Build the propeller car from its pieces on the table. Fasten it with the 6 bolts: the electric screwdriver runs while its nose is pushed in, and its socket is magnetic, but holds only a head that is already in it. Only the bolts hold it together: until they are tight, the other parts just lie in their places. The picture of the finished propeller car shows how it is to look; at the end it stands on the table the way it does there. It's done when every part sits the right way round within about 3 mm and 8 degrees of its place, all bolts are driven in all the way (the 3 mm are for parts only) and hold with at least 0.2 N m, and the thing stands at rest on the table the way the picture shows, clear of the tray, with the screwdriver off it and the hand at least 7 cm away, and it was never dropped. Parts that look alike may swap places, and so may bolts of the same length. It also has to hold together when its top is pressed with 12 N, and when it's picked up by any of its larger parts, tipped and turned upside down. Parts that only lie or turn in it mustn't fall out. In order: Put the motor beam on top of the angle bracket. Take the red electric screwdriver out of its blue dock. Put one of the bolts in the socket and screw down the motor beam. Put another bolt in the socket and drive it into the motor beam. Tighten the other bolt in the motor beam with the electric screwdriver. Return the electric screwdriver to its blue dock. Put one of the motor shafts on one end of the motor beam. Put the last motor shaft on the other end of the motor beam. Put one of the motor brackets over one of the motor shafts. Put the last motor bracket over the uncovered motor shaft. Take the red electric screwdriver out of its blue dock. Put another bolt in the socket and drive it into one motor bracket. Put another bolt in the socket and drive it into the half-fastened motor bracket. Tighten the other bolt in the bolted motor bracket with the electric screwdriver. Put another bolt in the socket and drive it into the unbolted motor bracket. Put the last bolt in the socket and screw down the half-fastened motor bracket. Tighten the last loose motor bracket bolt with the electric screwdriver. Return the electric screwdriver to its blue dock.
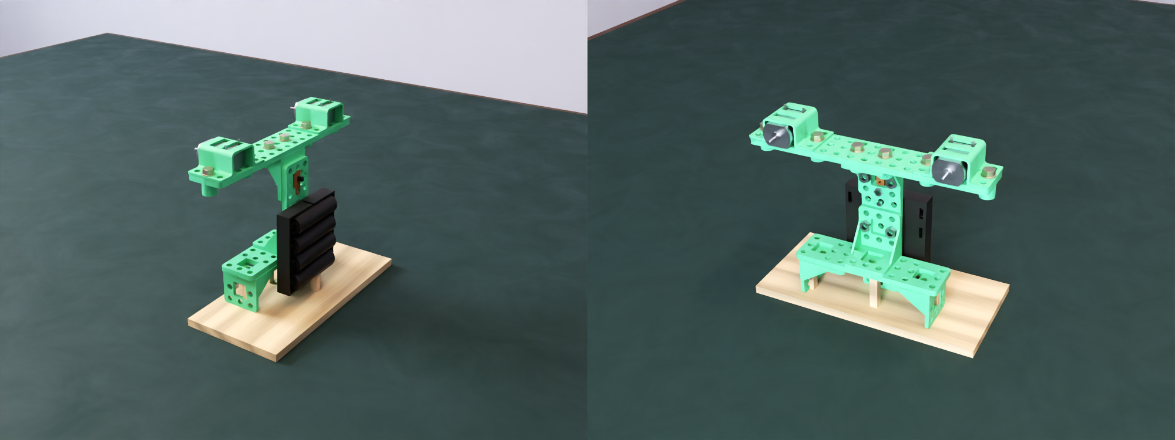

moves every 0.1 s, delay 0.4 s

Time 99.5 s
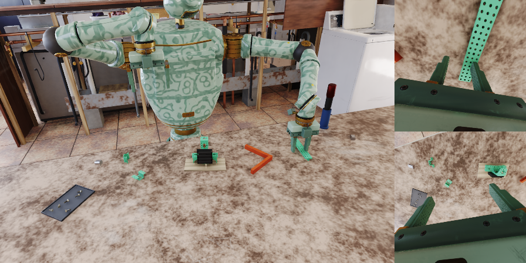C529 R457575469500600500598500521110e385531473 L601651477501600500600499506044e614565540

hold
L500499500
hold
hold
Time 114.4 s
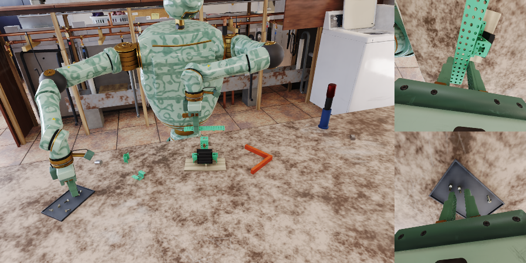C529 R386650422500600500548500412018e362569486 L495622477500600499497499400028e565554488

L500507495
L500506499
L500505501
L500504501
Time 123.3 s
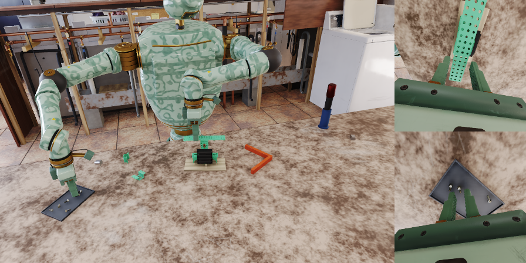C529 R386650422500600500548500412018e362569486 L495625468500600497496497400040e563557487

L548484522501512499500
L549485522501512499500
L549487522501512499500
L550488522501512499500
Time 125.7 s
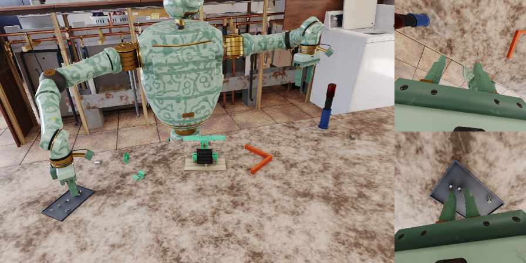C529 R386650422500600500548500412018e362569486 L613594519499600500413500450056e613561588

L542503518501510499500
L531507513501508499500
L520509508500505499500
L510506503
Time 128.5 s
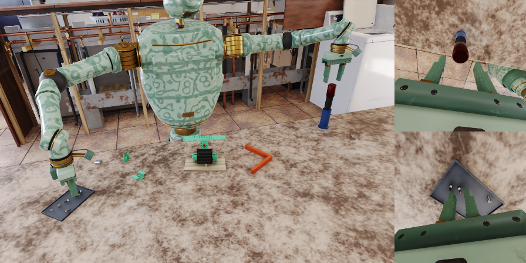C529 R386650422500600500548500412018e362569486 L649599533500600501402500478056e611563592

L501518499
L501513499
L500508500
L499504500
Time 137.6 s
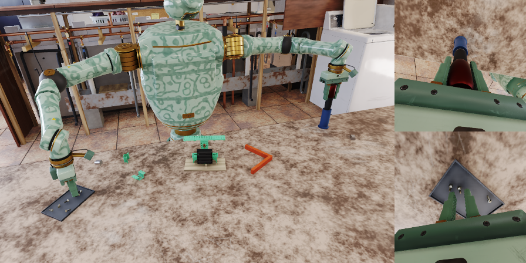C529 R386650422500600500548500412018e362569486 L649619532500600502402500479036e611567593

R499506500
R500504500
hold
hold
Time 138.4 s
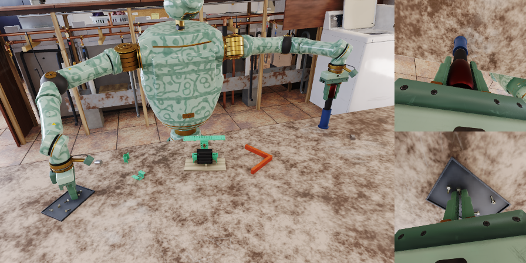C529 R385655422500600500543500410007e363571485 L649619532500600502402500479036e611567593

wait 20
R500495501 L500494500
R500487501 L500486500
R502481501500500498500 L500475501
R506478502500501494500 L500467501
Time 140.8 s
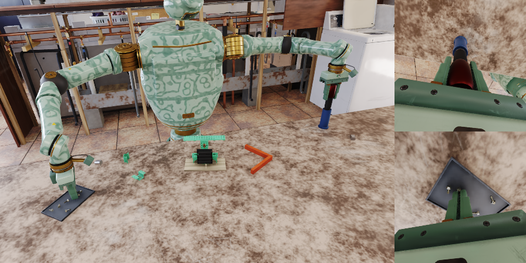C529 R385655421499600500543501410003e363571485 L649619532500600502402500479036e611567593

R518476506502502489500 L499463501
R531475509503504484500 L499462501
R542476512504505480500 L500465500
R549477515504505477500 L500471500
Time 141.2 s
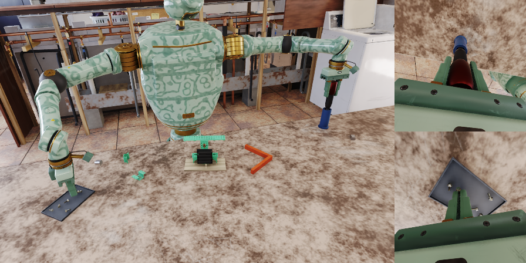C529 R385650422500600500543500410003e362569486 L649613531500600501402500479036e611566593

R552478515505504476500 L499479494500501500500
R554478515506504476500 L498484484500504500500
R555479515506505476500 L491486475500506500500
R555481515506505476500 L481485469500508499500
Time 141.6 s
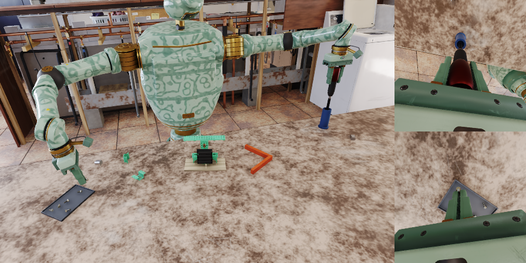C529 R398640425522597503537494407003e359567489 L649598532500600501402500479036e612562591

R555481515507504475500 L472485467500509499500
R555481516507503475500e504509496 L466487467500510500500
R556483516507503476500 L463489470500510501500
R556485516508503476500 L461490472500510501500
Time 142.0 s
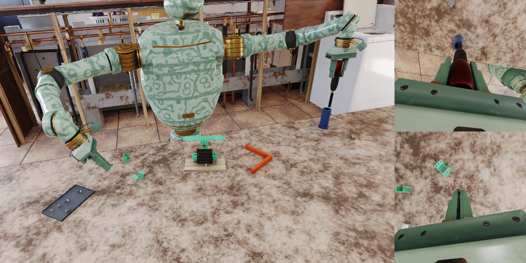C529 R421630431554584507528490405003e358569491 L648590525500600501401500484036e614560585

R555488517508503476500 L460490473500510500500
R554490517508503476500 L459491474500510500500
R549494515508502478500 L459492475500510501500
R541498512507502481500 L458492475499510501500e501493475
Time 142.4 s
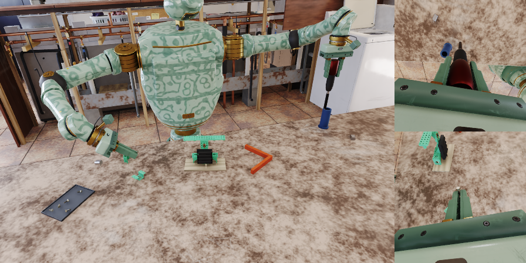C529 R445623438580559511520491402003e359573490 L634585511501600501400501498036e616558576

R529503509505502485500 L457492475499510500500
R517507506503501489500 L456492476500510500500e498486472
R508508503502501494500e506515500 L456494476500510501500e497482472
L457492476499509501500
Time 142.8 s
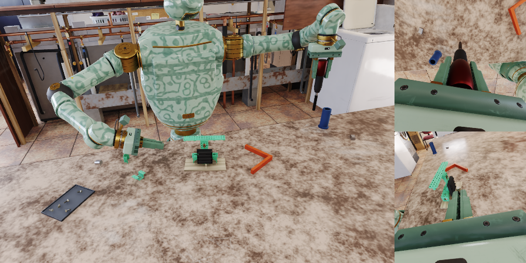C529 R468618444595528514515497401003e365584487 L616582500501600501401501513036e618557565

L458492477500509500500e493483469
Re499500499 L458491476500510500500
L458492478499510500500e488485466
L457494478500510500500
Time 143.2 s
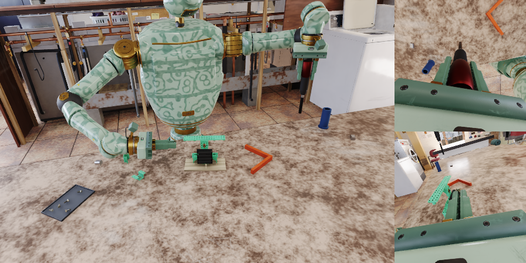C529 R477620447599511513513500401003e371592487 L597579489501600501404500528036e617551553

L456492478499510500500
L456494481499510501500
L456495480500510501500
L456497479500510500500
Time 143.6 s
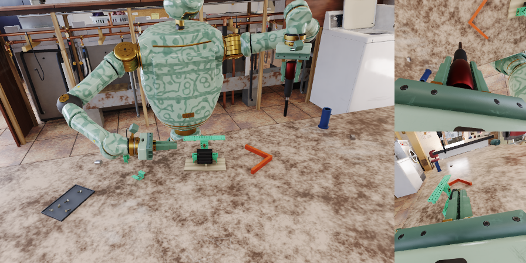C529 R477621447599511513513501401003e370593487 L579577479501600501409501542036e613546538

L455497479499510500500
L455496480499510501500
L455496481499509501500
L455497482500509500500
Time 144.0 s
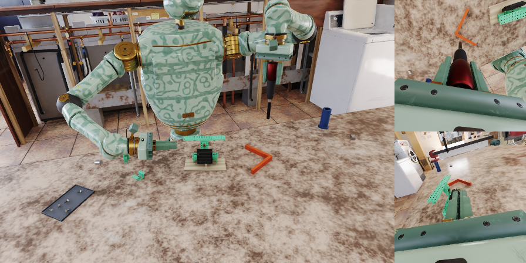C529 R477621447599511513513500401003e371593487 L560574470501600501416501555036e604541523

L454497482500510500500
L453498481499510500500
L453498483499510501500
L453498485499510501500
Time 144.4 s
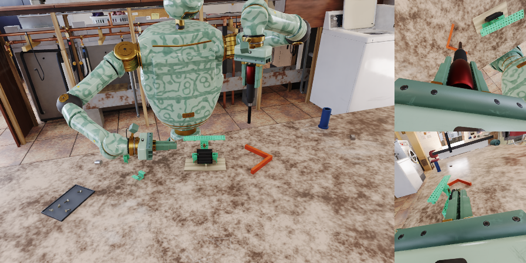C529 R477621447599511513513500401003e371593487 L540573461501600500425501567036e592538508

L453499486499510500500
L453499487499510500500
L453500489499510501500
L453502491499509501500
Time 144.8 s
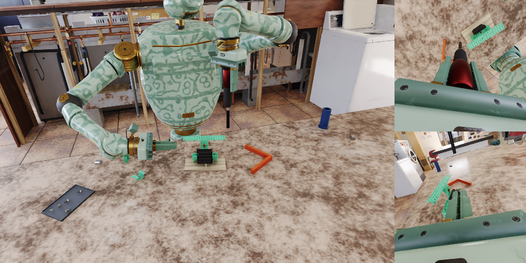C529 R477621447599511513513500401003e371593487 L520573453502600501436500577036e575537496

L455504495499509500500
L458506500499509500500
L468507504499507500500
L481507507500505501500
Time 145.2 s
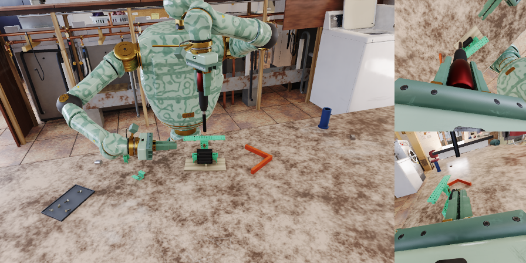C529 R477621447599511513513500401003e371593487 L499573448501600500449500586036e556538489

L492505507500503501500
hold
hold
L500498500
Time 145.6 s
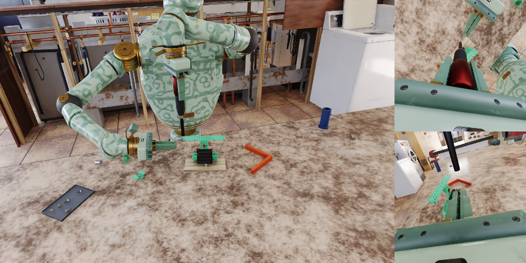C529 R477621447599511513513500401003e371593487 L481576448502600500460501591036e540541486

hold
hold
hold
hold
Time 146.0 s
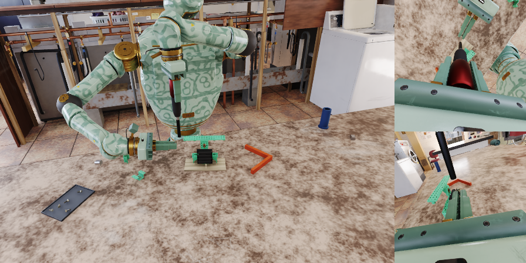C529 R477621447599511513513500401003e371593487 L479577449501600500462501593036e539542486

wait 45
L496499499
L492501496
L490504496
L492506498
L495505499
L498503500
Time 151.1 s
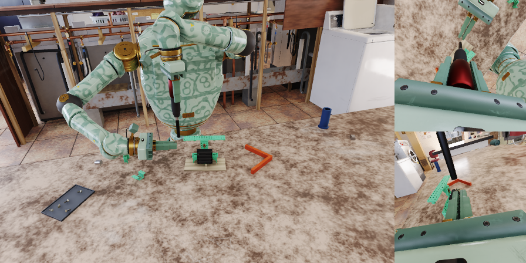C529 R477621447599511513513500401003e371593487 L478578449501600500462501593036e538542486

L500502501
L500502501
L500502501
R500498500500500499500 L500503501
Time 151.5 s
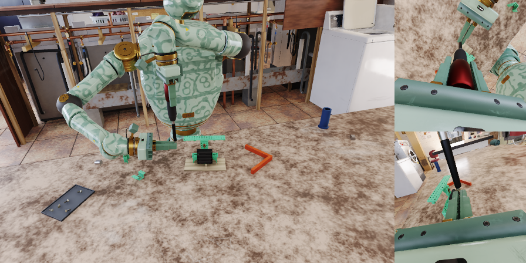C529 R477621447599511513513500401003e371593487 L475580447501600500462501593036e534544485

L500504501
L501504501
L501504501
L501505501
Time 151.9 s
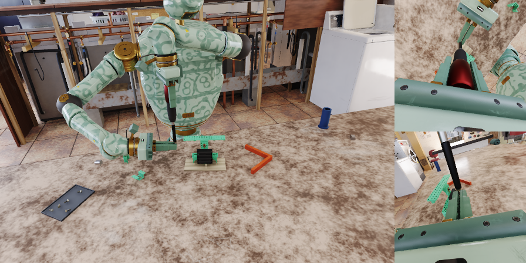C529 R477621447599512513513500401003e371593487 L475581448501600500462501593036e535545485

hold
Le502499500
L500502501
hold
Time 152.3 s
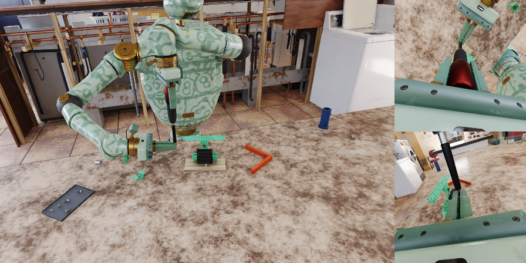C529 R477621447599512512513500401003e371593487 L475582448501600500462501593036e535545485

R501497501
hold
L500500501
L500497501
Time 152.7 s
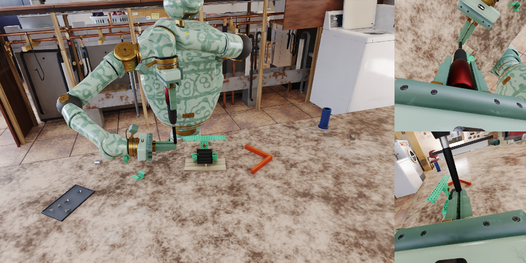C529 R476621447599511512512500401003e370593487 L475583448501600500462501593036e535545485

hold
hold
hold
hold
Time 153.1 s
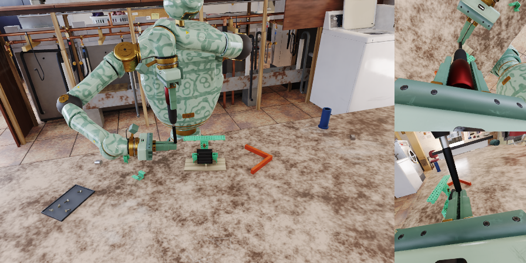C529 R477621447599511512512500401003e370593487 L475583448502600500462501592036e535545485

hold
hold
R500499501
hold
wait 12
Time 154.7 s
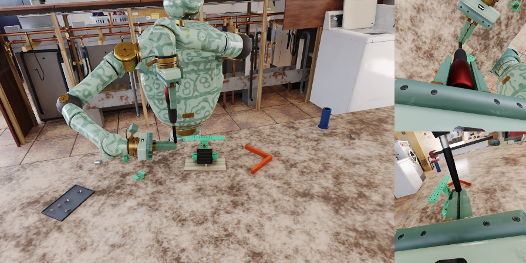C529 R477621447599511513513500401002e370593487 L475582448501600500462501593036e535545485

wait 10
R500499501500500500511
hold
hold
R499505500 L503494501
R496511500 L506488502
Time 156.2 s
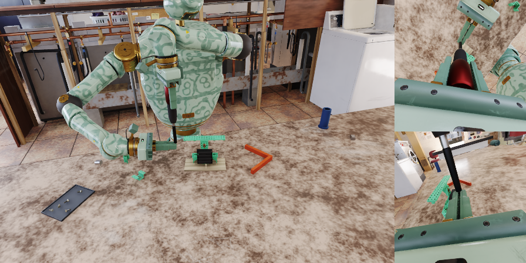C529 R477621447599511513513500401005e370593487 L475582448501600500462501593036e535545485

R496516502500499501500 L511486506
R497518504499498502500 L516488512
R504520511499495504500 L523492518
R511521519498493507500 L529497524
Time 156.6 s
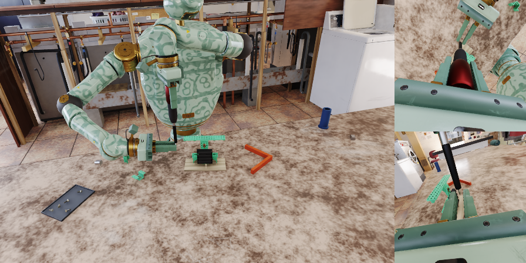C529 R476622447599511513513500401013e371593487 L476581448501600500462501593036e536545485

R518520526497491509500 L531502528
R522518532497489510493 L531505529
R524516532498489510500 L526509527501500499500
R524514529498490509500e517495483 L520513523
